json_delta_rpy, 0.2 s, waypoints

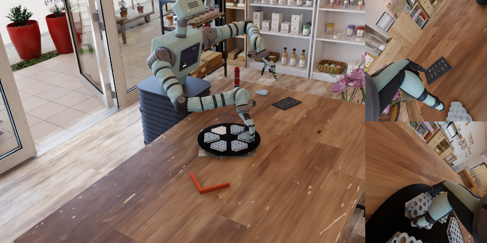R 642 -250 41, -1 -7 -100, 79 -62 3, 72, tips 13 -2 104, 18 83 106, 3 82 105. L 504 262 146, 0 0 -100, -99 17 0, 61, tips 13 11 103, 13 -89 104, 5 -36 62. Base. Camera 1378 -1670 1007, -55 68 -48, 80 60 -7

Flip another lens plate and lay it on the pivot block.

{"right": {"grip": 0.94, "thumb": {"thumb_x": 0.0, "thumb_y": -3.0, "thumb_z": 0.0}, "index": {"index_x": 0.0, "index_y": 3.0, "index_z": -1.0}, "middle": {"middle_x": 0.0, "middle_y": 4.0, "middle_z": 0.0}}, "left": {"position": {"x": 0.0, "y": -0.1, "z": 0.0}, "thumb": {"thumb_x": 0.0, "thumb_y": 0.2, "thumb_z": 0.5}, "index": {"index_x": 0.2, "index_y": 0.2, "index_z": -0.3}, "middle": {"middle_x": 0.0, "middle_y": 0.0, "middle_z": 0.1}}, "base": {"forward": 0.1, "left": 0.1, "turn_left": 0.0}}
